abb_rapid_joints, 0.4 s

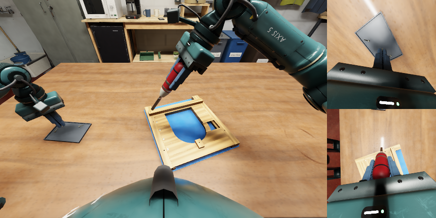R joints 89 31 -62 101 -76 89 -30, 431 -26 235, -1 50 -86, 97 20 11, 34. L joints 49 73 -43 102 -96 98 63, 417 409 53, 0 -5 -100, -63 77 -4, 2. Torso joints 255. Base. Head 0 44. Camera 112 0 427, 72 0 -69, 0 -100 0
T_ROB_R: MoveAbsJ [88.9,31.2,-61.6,101.0,-75.6,89.1,-30.1], vmax, fine, tool0;
T_ROB_R: g_MoveTo 34.3;
T_ROB_L: MoveAbsJ [49.4,73.4,-43.2,102.3,-96.2,97.8,63.4], vmax, fine, tool0;
T_ROB_L: g_MoveTo 1.6;
Set_torso [255.4];
Set_base [0.0,0.0,0.0];
Set_head [0.1,44.0];

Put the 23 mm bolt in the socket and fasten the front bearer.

T_ROB_R: MoveAbsJ [89.0,31.2,-61.5,101.0,-75.6,89.1,-30.0], vmax, fine, tool0;
T_ROB_R: g_MoveTo 0.3;
T_ROB_L: MoveAbsJ [49.8,69.5,-41.2,104.8,-88.5,96.2,44.5], vmax, fine, tool0;
T_ROB_L: g_MoveTo 0.0;
